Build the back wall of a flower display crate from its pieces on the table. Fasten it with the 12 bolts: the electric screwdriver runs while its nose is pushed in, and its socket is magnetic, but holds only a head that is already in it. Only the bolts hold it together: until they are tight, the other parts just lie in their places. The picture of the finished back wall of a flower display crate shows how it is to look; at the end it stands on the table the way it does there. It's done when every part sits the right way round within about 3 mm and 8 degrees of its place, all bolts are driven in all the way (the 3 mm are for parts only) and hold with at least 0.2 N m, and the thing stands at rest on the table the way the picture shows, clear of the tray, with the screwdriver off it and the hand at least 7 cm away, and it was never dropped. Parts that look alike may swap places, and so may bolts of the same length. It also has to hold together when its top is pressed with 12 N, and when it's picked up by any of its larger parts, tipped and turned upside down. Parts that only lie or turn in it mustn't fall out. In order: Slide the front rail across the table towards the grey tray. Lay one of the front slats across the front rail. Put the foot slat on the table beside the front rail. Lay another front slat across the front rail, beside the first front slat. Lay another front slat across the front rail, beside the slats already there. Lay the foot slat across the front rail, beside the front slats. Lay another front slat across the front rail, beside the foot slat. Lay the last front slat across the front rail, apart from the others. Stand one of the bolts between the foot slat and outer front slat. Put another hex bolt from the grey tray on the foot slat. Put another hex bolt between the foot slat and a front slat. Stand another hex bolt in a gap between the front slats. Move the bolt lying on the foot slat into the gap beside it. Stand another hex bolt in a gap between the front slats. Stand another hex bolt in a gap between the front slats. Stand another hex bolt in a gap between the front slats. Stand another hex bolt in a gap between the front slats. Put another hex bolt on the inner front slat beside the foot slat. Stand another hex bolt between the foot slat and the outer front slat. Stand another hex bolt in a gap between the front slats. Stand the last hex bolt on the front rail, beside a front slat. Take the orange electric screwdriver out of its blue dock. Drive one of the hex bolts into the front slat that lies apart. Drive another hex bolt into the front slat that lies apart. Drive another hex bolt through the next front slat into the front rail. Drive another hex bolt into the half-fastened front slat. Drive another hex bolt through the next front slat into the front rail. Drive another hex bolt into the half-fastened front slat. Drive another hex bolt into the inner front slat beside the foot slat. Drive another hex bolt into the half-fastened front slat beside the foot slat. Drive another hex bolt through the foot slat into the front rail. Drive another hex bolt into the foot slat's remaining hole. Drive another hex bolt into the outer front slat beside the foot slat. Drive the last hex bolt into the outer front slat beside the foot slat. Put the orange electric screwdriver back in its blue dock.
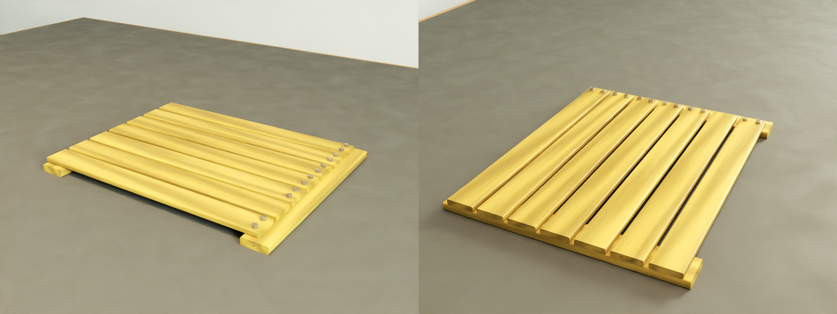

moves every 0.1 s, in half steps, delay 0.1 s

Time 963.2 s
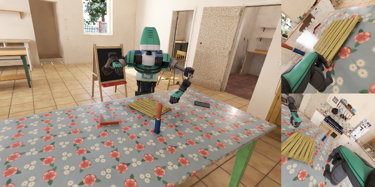C522 R458598595513597479550475417002t518535606i518559608m506544574r490540566l479539559e409609684 L582649570503600495590499543002t518465606i519441608m506456574r490460566l479461560e632595658

L595502541504532501500
L595504541504532501500
L595506541504530499500
L593504542504530499500
L591504542504532501500e508490507
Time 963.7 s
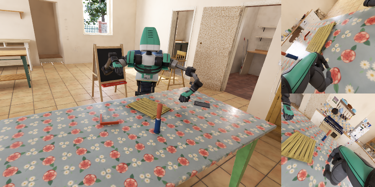C522 R458598595513597479551475417002t518535606i518559608m506544574r490540566l479539559e409609684 L610650583501600496599499513002t518466606i519441608m506456574r490460566l479461560e638595666

L590504540504532501500
L590504540504532499500
L591504544502532500500
L589504545504530499500
L578504539504526499500
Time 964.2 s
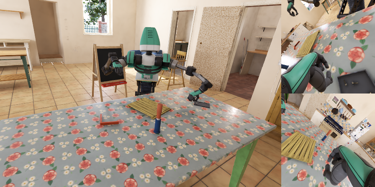C522 R458598595513597479551475417002t518535606i518559608m506544574r490540566l479539559e409609684 L634651594500600498599500484002t518466606i519441608m506456574r490460566l479461560e640593667

L564504532504522499500
L545502521502516500500
L527500513502510500500
hold
L503500504
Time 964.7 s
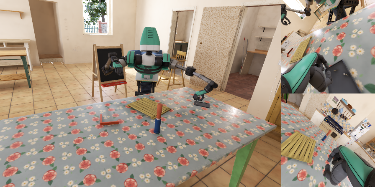C522 R458598595513597479551475417002t518535606i518559608m506544574r490540566l479539559e409609684 L647652601499600499595501469002t518466606i519441608m506456574r490460566l479461560e637593664

hold
hold
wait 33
L502504502
L505512505500498498500
L506520511500494498500
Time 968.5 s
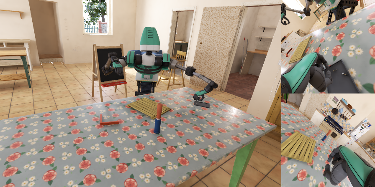C522 R458598595513597479551475417002t518535606i518559608m506544574r490540566l479539559e409609684 L647653601500600500595500469002t518466606i519441608m506456574r490460566l479461560e637593664

L507526515500492498500
L505526513
L501524506500498500500
L502518502
L504512499
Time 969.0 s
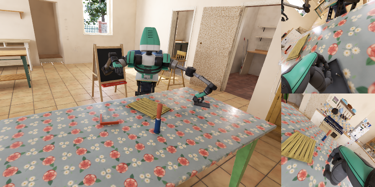C522 R458598595513597479551475417002t518535606i518559608m506544574r490540566l479539559e409609684 L648660604501600500596499474002t518466606i519441608m506456574r490460566l479461560e639596667

L506508499
L506506499
hold
hold
hold
L504504499
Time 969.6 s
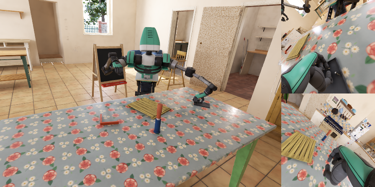C522 R457598595513597479550475417002t518535606i518559608m506544574r490540566l479539559e409609684 L649660603500600500596500473002t518466606i518440608m506456574r490460566l479461560e638596665

hold
hold
hold
Li500502499
hold
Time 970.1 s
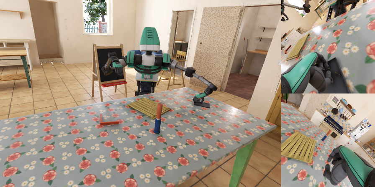C522 R457598595513597479550475417002t518535606i518559608m506544574r490540566l479539559e409609684 L649660603500600500596500473002t518466606i518440608m506456574r490460566l479461560e638596665

hold
L502504500
hold
Li499500501
hold
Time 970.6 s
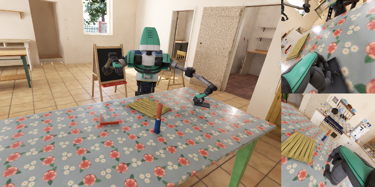C522 R458598595513597479551475417002t518535606i518559608m506544574r490540566l479539559e409609684 L650661603500600500596500474002t518466606i519442607m506456574r490460566l479461560e637596665

Li499499501
hold
Li499498501
hold
L500500500
L500496500i499498501
L500490498500496500500
L499480494498492500500
L498472490498488500500
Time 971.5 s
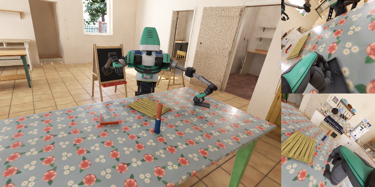C522 R458598595513597479551475417002t518535606i518559608m506544574r490540566l479539559e409609684 L650659603500600500597500476002t518466606i518440608m506456574r490460566l479461560e638596665

L498470488500484500500i500500499
L496474489500484500500
L498482492500486500500
L499490496500490500500
hold
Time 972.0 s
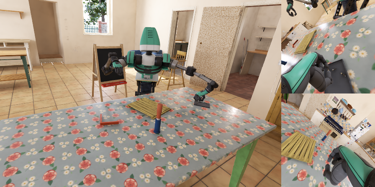C522 R458598595513597479551475417002t518535606i518559608m506544574r490540566l479539559e409609684 L649653600500600500599500488002t518466606i518441607m506456574r490460566l479461560e640594667

L500498500
hold
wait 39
L499506504e505494505
L500514508500498500500
L501520512
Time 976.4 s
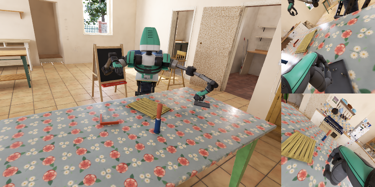C522 R458598595513597479551475417002t518535606i518559608m506544574r490540566l479539559e409609684 L649653600500600500599500489002t518466606i518441607m506456574r490460566l479461560e640593668

L499526513500498500500
L500526510500498500500
L501520506
L502514502
L500510500
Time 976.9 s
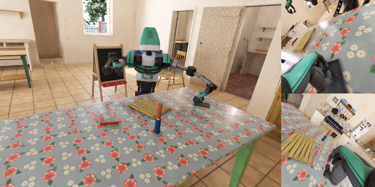C522 R458598595513597479551475417002t518535606i518559608m506544574r490540566l479539559e409609684 L649659603500600500600499491002t518466606i518441607m506456574r490460566l479461560e642595671

hold
Li500500501
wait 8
L500502500t500498500i500501501
Lt500498499i500502499
Lt500496498i500504498m500500497r500499498l500500498
L502500500t500495497i501505497r500500497l501500497
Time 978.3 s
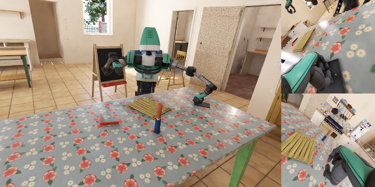C522 R458598595513597479551475417002t518535606i518559608m506544574r490540566l479539559e409609684 L649660603500600500600500491000t518464606i518442607m506456574r490460566l479461560e641595670

Li501504498m500500497
L500500500t501497499i501503499m500500497r500500497l501499497
Li500502500m500500497r500500497
Lm500500497l500500498
L500502500t500499501i500500501m500500497r500500497l500500498
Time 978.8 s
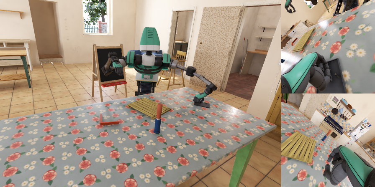C522 R458598595513597479551475417002t518535606i518559608m506544574r490540566l479539559e409609684 L649660603500600500600500491000t518460604i520447605m507456569r490460561l480460555e641595670

Li500500501r500499498
Ll500499499
L500502500i500501501r499499500
Lt500498500
L500502500m500500501
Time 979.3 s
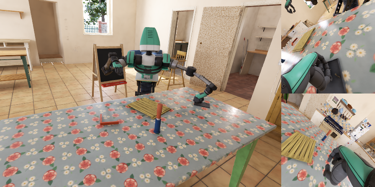C522 R458598595513597479551475417002t518535606i518559608m506544574r490540566l479539559e409609684 L649660603500600500600500491000t518460605i519447606m507456566r490459559l479460553e641595670

Li500501500l500500501
L500502500
hold
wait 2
Le489546504
hold
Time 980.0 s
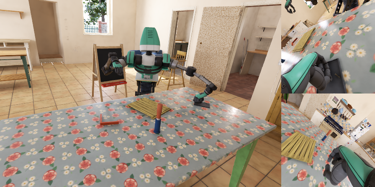C522 R458598595513597479551475417002t518535606i518559608m506544574r490540566l479539559e409609684 L649660603501600500600499491000t518460605i519448606m507456567r490459559l478460554e641595670

Lt500497499i500502499
Li500503499m500500499r500499499l500500499
Lt500496498m500499498
Lt501496498i501504499r500499498l500499498
Lm500499498r500499498
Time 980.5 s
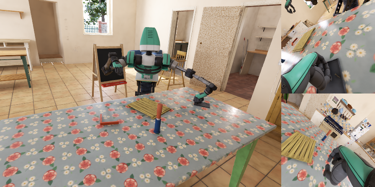C522 R458598595513597479551475417002t518535606i518559608m506544574r490540566l479539559e409609684 L649660603500600500600500491000t517459605i519448606m507456566r490458559l478460553e640601671

Lm500500498r500499498l500499498
hold
Lt500495498
Lr500500499
hold
Lt501495498
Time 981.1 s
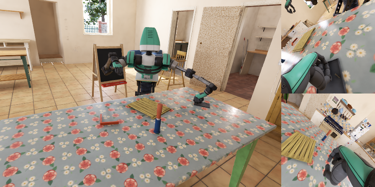C522 R458598595513597479551475417002t518535606i518559608m506544574r490540566l479539559e409609684 L649660603500600500600500491000t518459605i520448606m507455563r490457556l478458551e640601671

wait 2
Li500504498
hold
L500500500t501497498i500502499m500500501r500500501l500500501
Lt500501499i499498500m500500504r500501504
L500494500t500505501i499494501m500501509r500502508l501503506
L500488500t500506501i499493501m500501505r500501505l501502505
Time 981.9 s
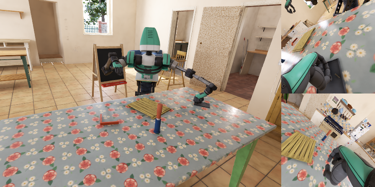C522 R458598595513597479551475417002t518535606i518559608m506544574r490540566l479539559e409609684 L649660603500600500600500491000t518459605i519448606m507455565r490458557l478458552e640601671

L500480498i499495501
L498474492m499500502r500500502l500500502
L499474488
L499478488m500500502r500500502l500500502
L498482490500498502500m500500502r500500502
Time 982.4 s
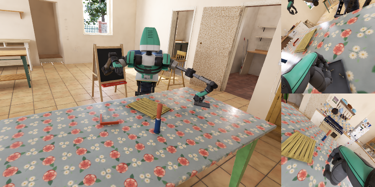C522 R458598595513597479551475417002t518535606i518559608m506544574r490540566l479539559e409609684 L649655601500600500600500491001t518465606i518441608m506457572r490459564l478461558e640599670

L496488491m500500502l501500502
L497494495500500500500r500501501
L500498498
hold
hold
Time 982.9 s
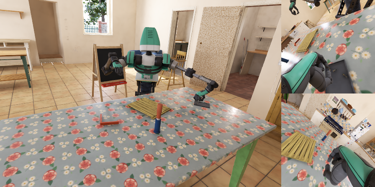C522 R458598595513597479551475417002t518535606i518559608m506544574r490540566l479539559e409609684 L648653599500600500600500491002t518465606i518440608m506457574r490460566l479461560e639599667

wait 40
L500500502
L501506504500498500500
L502514508500496500500
L503522514500496500500
L503526514500496500500
L502526510
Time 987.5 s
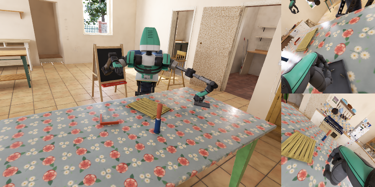C522 R458598595513597479551475417002t518535606i518559608m506544574r490540566l479539559e409609684 L649655601500600500600500493002t518465606i518440608m506457574r490460566l479461560e640600670

L501520504
L500514500
L500508500
hold
hold
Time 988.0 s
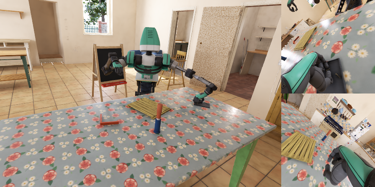C522 R458598595513597479551475417002t518535606i518559608m506544574r490540566l479539559e409609684 L649660602500600500600500495002t518465606i518440608m506457574r490460566l479461560e640601670

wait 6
L500502500
hold
hold
L498500500
hold
Lt500499500i500501500
L500502500t500498499
Lt500496498i500504498m500500498r500500498l500500498
Lt500494497i501505497m500500497r500500497l500500497
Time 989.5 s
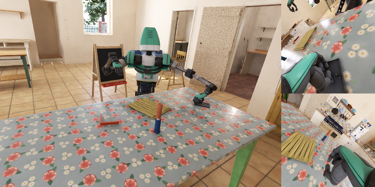C522 R458598595513597479551475417002t518535606i518559608m506544574r490540566l479539559e409609684 L649660602500600500600500495001t518465606i518441607m506457574r490460566l479461560e640601670

Lt500497499i500503499m500500497r500500497l501500497
Lt500497499i500503499m500500497r500500497l501500497
Lm500500497r500500497
Lt500497499i500503499m500500497r500500497l500500498
L500500502m500500497r500500497l500500498
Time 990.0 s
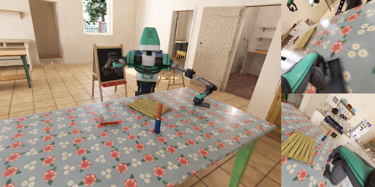C522 R458598595513597479551475417002t518535606i518559608m506544574r490540566l479539559e409609684 L649661602500600500600500494000t518460604i519446606m506457569r490460562l479461556e640602670

L500502502t500498500m500500497l500500498
L500502500i500502500m500500497r500499497l500499498
Lt500499500m500499498r500499498
Lr500498499
Lt501497498i501503498l500499499
